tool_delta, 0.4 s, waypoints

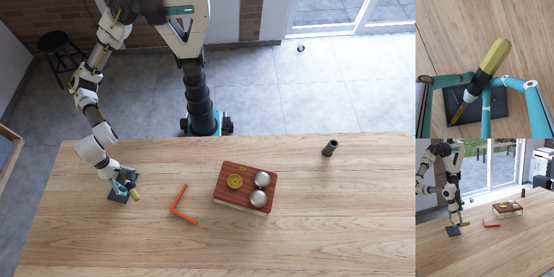R -438 1001 333, 16 97 -20, -76 -1 -64, 17, tips 0 -27 199, 5 7 196, -6 7 196. Base. Camera 1808, -8 86 50, 100 9 0

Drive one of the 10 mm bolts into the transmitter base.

R497510498498500510502t500540484i493475492m507476492 B500500500
